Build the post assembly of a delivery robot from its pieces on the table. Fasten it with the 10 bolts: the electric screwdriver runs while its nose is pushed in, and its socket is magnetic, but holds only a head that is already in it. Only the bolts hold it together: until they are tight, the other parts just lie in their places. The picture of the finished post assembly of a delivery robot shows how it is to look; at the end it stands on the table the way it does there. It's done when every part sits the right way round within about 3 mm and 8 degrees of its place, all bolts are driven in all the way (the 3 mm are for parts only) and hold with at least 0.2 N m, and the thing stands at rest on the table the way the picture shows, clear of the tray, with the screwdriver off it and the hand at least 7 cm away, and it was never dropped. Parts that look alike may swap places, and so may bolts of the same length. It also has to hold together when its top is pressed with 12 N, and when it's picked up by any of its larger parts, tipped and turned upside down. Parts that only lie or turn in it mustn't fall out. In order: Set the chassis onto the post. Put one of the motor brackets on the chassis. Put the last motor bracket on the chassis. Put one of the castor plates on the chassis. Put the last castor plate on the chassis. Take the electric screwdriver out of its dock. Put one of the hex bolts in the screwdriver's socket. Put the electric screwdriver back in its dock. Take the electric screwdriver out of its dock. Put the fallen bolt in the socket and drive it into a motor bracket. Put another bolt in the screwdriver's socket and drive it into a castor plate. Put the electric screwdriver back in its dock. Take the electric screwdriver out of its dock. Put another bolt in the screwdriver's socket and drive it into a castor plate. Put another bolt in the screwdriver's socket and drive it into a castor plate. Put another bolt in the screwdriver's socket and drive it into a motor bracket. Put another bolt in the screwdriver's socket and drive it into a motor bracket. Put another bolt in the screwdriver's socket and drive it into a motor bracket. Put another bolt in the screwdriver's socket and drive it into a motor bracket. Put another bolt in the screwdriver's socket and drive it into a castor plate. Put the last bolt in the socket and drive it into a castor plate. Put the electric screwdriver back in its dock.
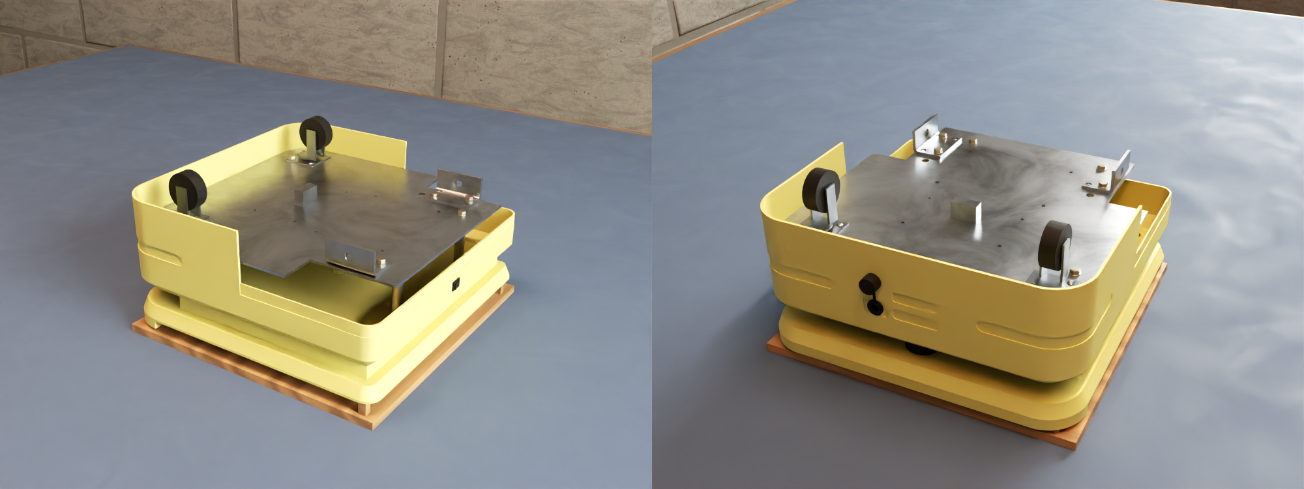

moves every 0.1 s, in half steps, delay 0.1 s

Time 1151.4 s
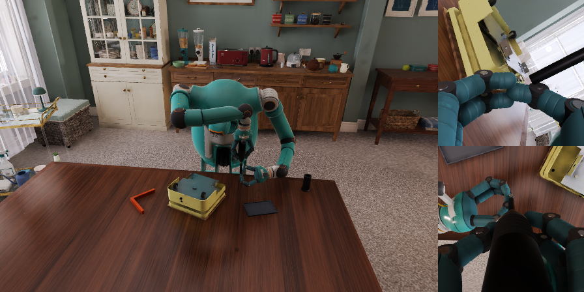C527 R530676563498600501400498501021t500481646i512522646m488516646e457624556 L528707561403501476485418555000t500504628i512497630m488496630e608696646

hold
Lt500496497i500503498
Li500504498m500504498
Lt500495497
hold
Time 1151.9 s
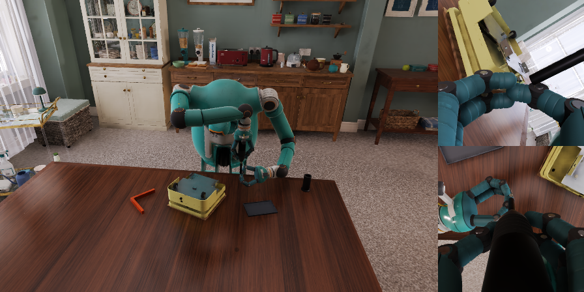C527 R530676563498600501400498501021t500481646i512522646m488516646e457624556 L528707561403501476485418555000t500504628i512497630m488497630e608696646

Lm500504498
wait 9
L501500502
L502498504
L501496506
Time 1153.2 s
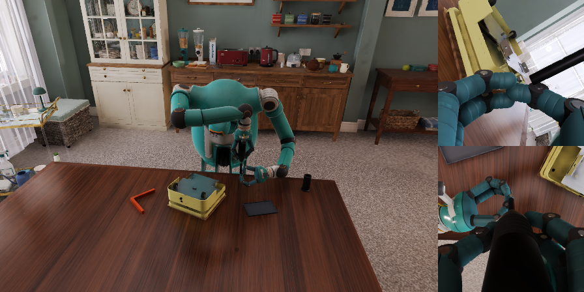C527 R530676563498600501400498501021t500481646i512522646m488516646e457624556 L528707561403501476485418555000t500504629i512497630m488497630e608696646

L500494509503500501500
L499494507
L500494504
hold
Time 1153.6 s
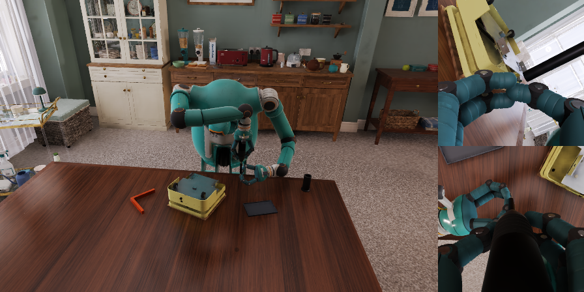C527 R530676563498600501400498501021t500481646i512522646m488516646e457624556 L528706563403501476486417554000t500504629i512497630m488497630e609696647

hold
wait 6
L500498500
L500496500
L502496499
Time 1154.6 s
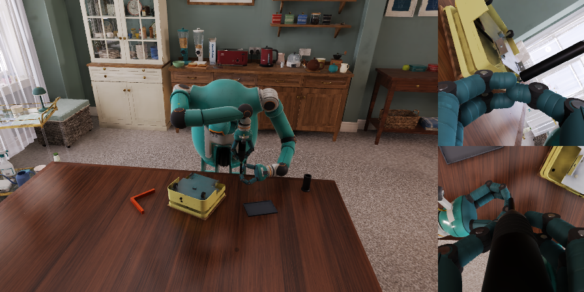C527 R530676563498600501400498501021t500481646i512522646m488516646e457624556 L528705563403501476486417554000t500504629i512497630m488497630e609695647

R500498500500498500500 L502496499
R498498501500466500500m500482492
R496498500500422500500 Lt500496497
R496500500500400500500
